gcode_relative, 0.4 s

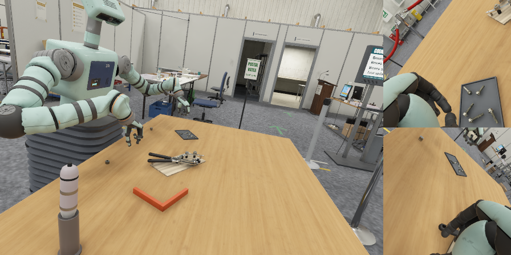R 382 -180 93, 0 0 -100, 41 91 0, 16, tips 13 19 104, 13 59 105, 5 37 62. L 463 300 113, 0 0 -100, -97 25 0, 0, tips 15 -32 90, 15 -47 91, 6 -37 62. Base. Camera 739 -944 449, -16 94 -30, 97 21 14

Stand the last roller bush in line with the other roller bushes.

T1 G91 G1 X-26.9 Y-18.6 Z0.3 A0.0 B0.1 C16.1 S15.8
